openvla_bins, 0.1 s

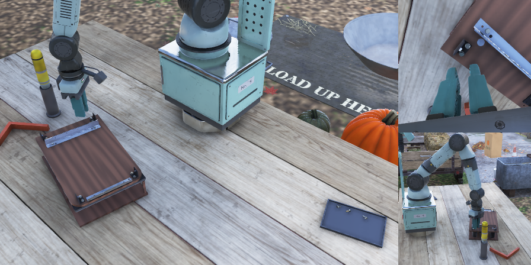R -347 -66 1243, 1 75 66, -12 65 -75, 16. Camera 871, -1 -75 -66

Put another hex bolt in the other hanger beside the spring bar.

128 127 126 128 128 128 44
